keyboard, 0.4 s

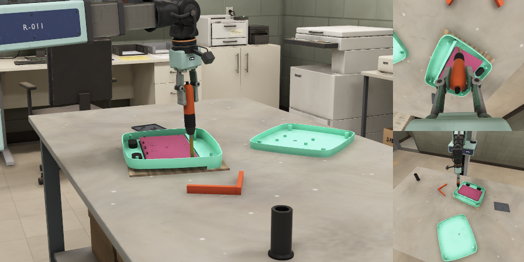R -27 271 1514, 4 99 9, -74 9 -67, 30. Base. Camera 473, 0 23 97, 100 1 0

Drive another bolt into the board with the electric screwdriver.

> a4 f1 s3 i1 l1 x10
